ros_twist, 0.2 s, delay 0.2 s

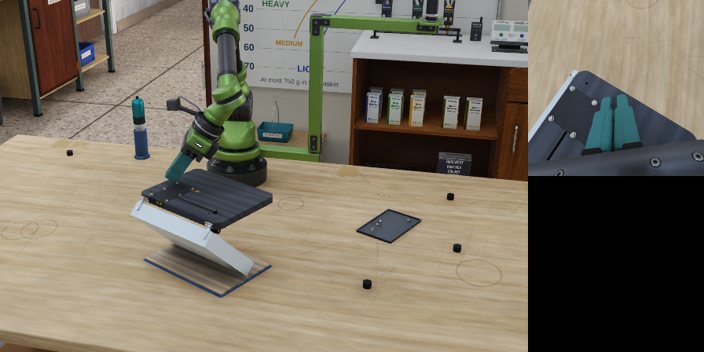R 434 -11 193, 16 -56 -81, -96 -27 0, 6. Camera 1824 575 840, -88 -24 -40, -26 97 -1

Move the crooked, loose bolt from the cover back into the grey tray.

twist: {linear: {x: 0.001, y: -0.003, z: 0.016}, angular: {x: 0.00, y: 0.00, z: 0.00}}
gripper: {position: 0.000}
